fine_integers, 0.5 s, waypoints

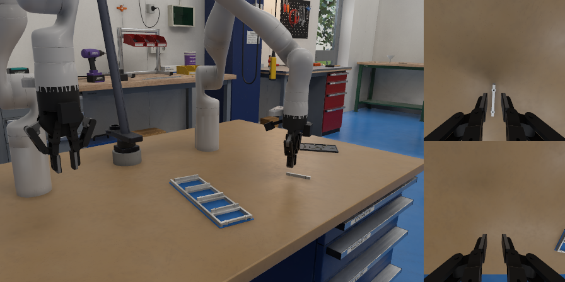R 400 -350 186, 0 0 -100, 0 100 0, 26. L 467 331 58, 0 0 -100, -34 94 0, 24. Camera 1093 -584 408, -71 65 -26, 67 74 1
39953,-34965,18595,3,31415,38,2601,46724,33132,5766,5429,-30916,40,2402

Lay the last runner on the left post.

39954,-34970,18595,3,31416,38,2602,49154,33787,3028,4781,-31031,-3,2402
